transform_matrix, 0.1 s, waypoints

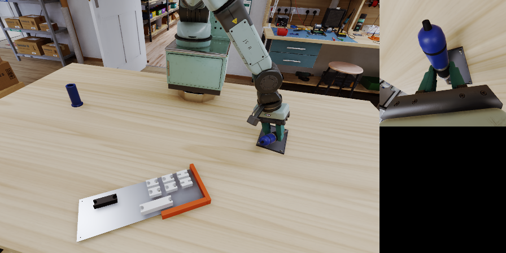R 320 334 815, -8 36 -93, -44 -85 -29, 32. Camera 897 160 1247, -77 -16 -61, -23 97 3
matrix: 0.896 -0.437 -0.077 0.320 -0.384 -0.851 0.359 0.334 -0.222 -0.292 -0.930 0.815; gripper: 0.032

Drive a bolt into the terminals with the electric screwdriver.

matrix: 0.895 -0.440 -0.070 0.316 -0.389 -0.849 0.357 0.338 -0.217 -0.292 -0.931 0.814; gripper: 0.000
